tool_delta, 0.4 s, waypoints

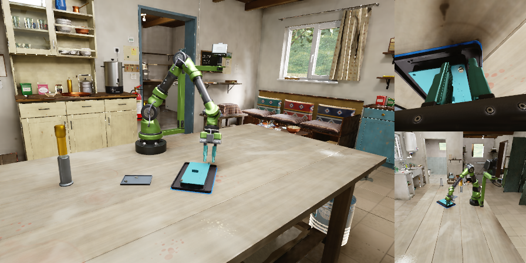R 68 394 1007, -5 95 -30, 99 0 -17, 27. Camera 438, 1 25 97, 100 -3 0

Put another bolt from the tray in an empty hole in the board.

R497499493500501500500
